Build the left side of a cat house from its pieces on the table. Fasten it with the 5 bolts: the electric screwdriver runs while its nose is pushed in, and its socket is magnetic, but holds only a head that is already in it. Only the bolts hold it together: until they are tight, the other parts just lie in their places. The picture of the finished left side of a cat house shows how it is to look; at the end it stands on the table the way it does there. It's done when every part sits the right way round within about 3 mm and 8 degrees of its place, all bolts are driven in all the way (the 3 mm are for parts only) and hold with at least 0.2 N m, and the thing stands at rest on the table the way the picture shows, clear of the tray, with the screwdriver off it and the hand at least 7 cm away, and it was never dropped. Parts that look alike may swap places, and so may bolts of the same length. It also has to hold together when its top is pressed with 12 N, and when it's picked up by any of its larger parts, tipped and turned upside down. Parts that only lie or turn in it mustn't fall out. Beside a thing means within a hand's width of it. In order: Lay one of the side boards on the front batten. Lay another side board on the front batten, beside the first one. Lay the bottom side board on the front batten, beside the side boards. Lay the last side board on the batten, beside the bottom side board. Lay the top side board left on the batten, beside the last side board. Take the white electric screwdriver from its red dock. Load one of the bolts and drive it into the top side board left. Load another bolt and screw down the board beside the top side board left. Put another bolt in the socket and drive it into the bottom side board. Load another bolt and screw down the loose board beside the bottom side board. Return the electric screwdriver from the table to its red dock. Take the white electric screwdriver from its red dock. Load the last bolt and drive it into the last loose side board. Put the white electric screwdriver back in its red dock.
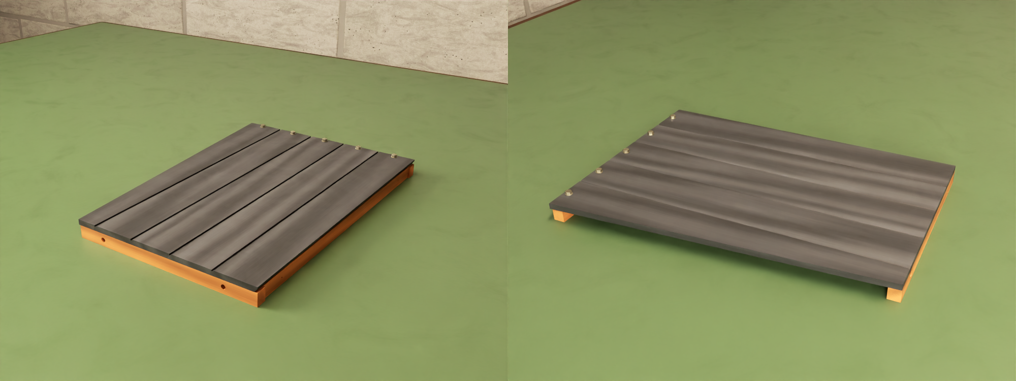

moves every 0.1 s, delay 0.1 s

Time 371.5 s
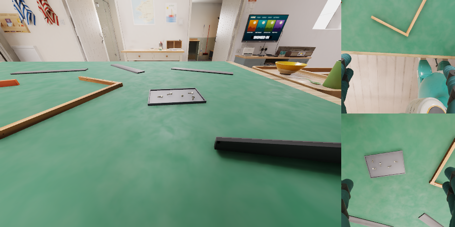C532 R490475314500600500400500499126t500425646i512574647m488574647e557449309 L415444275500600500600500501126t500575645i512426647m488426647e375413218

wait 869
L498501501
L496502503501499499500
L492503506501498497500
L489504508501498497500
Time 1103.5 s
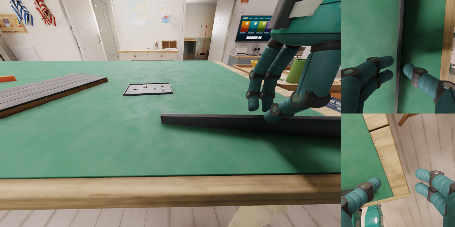C533 R601493305500600500597500478049t500467646i512532647m488532647e638438240 L541523290500600504486504401013t500516645i512485647m488485647e469453305

L500511501
L500507499501500499500
L500504497
L500502495501500500500
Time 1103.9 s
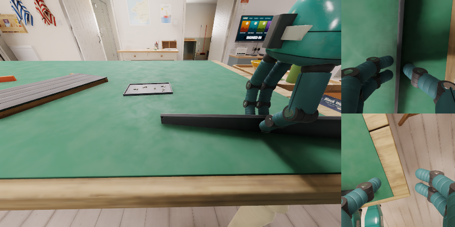C533 R595492304500600500597500477049t500467646i512532647m488532647e631437239 L534525289501600505485505401013t500516645i512485647m488485647e462453304

L499501494502500500500
L499501493504500500500
L499501494505500499500
L500502494506500499500t500503500i500497500m500497500
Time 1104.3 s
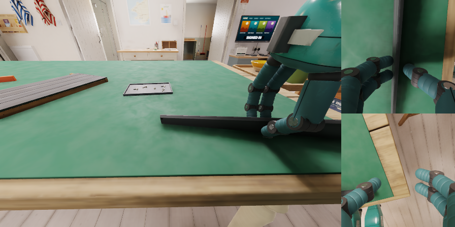C533 R595492304500600500597500477049t500467646i512532647m488532647e631437239 L534526286502600510485510402013t500516645i512485647m488485647e464452304

L500502496506500499500
L499502497t500506500i500494500m500494500
L499502498501500500500t500504500
L499502498t500506500i500494500m500494500
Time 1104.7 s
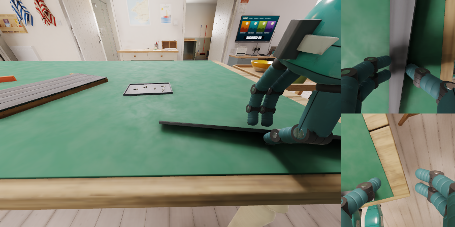C533 R601493305500600500597500478049t500467646i512532647m488532647e638438240 L540528286502599515486515402024t500521645i512480647m488480647e471453304

L500501498
L500500498
L499500498499500500500
L499498498498500500500
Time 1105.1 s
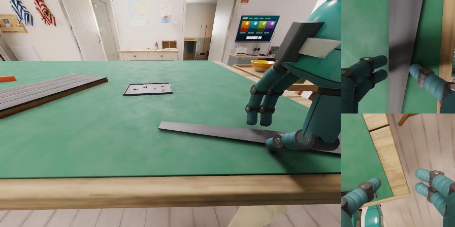C533 R601493305500600500597500478049t500467646i512532647m488532647e638438240 L540528285502599515486515402031t500525645i512476647m488477647e471453304

L500495499
L500494503498502501500
L500495507495504501500
L500497508494504501500
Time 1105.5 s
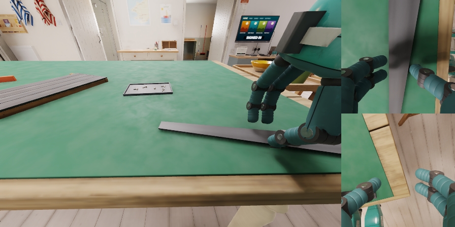C533 R601493305500600500597500478049t500467646i512532647m488532647e638438240 L540526286502599510483510402032t500525645i512476647m488476647e470453304

L501499506494504501500
L501499504496503501500
hold
hold
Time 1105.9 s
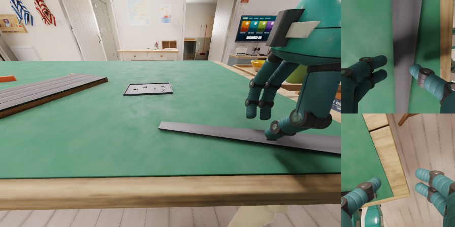C533 R595492304500600500597500477049t500467646i512532647m488532647e631437239 L534524286501600504479504402032t500525645i512476647m488476647e462453304

hold
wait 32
L500502500
L501504500
L501505500
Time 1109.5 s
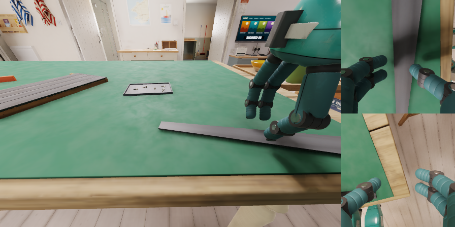C533 R595492304500600500597500477049t500467646i512532647m488532647e631437239 L534525286501600504479504402032t500525645i512476647m488476647e462453304

L500505500
L500506500
L500506500
L500505500
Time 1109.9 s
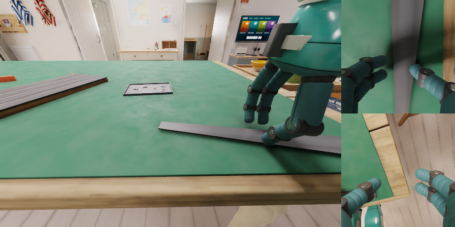C533 R595492304500600500597500477049t500467646i512532647m488532647e631437239 L534528286501600504479504402032t500525645i512476647m488476647e463455304

L500500500
hold
hold
L500500500
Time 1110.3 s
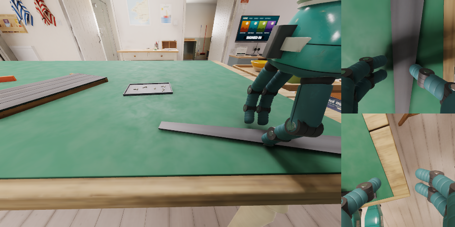C533 R595492304500600500597500477049t500467646i512532647m488532647e631437239 L534527286501600504479504402032t500525645i512476647m488476647e463455304

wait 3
Lt500500501
hold
L500501500
L500502500
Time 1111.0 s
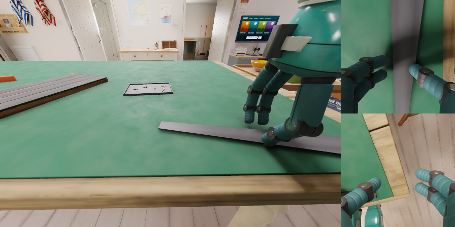C533 R595492304500600500597500477049t500467646i512532647m488532647e631437239 L534527286501600504479504402031t500525646i512476647m488476647e463455304

L500503499
L500503498
L500503498
L499503497
